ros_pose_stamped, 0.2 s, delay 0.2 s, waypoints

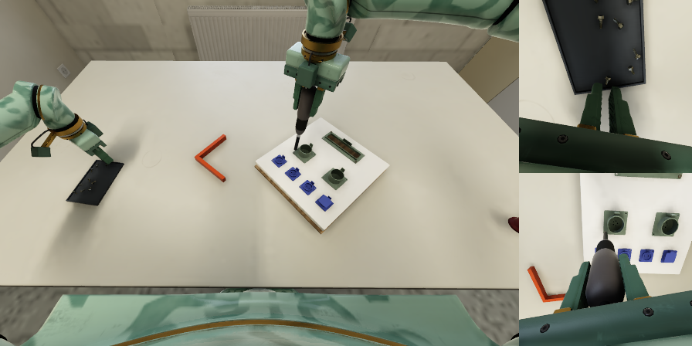R 546 -110 210, 0 -1 -100, -57 -82 1, 34. L 527 486 29, 0 0 -100, 52 85 0, 11. Base. Head 0 58. Camera 174 0 509, 53 0 -85, 0 -100 0
right_pose: {position: {x: 0.5458, y: -0.1099, z: 0.2100}, orientation: {x: 0.954, y: -0.300, z: 0.001, w: 0.006}}
right_gripper: {position: 0.0340}
left_pose: {position: {x: 0.5274, y: 0.4863, z: 0.0286}, orientation: {x: 0.272, y: 0.962, z: -0.001, w: 0.001}}
left_gripper: {position: 0.0106}
base: {forward: 0.0000, left: 0.0000, turn_left: 0.000}
head: {pan: 0.000, tilt: 1.013}

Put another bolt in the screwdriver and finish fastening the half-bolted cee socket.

right_pose: {position: {x: 0.5450, y: -0.1100, z: 0.2112}, orientation: {x: 0.954, y: -0.300, z: 0.002, w: 0.006}}
right_gripper: {position: 0.0000}
left_pose: {position: {x: 0.5197, y: 0.4922, z: 0.0199}, orientation: {x: 0.260, y: 0.966, z: 0.003, w: 0.000}}
base: {forward: 0.0000, left: 0.0001, turn_left: 0.000}
head: {pan: 0.003, tilt: 1.013}
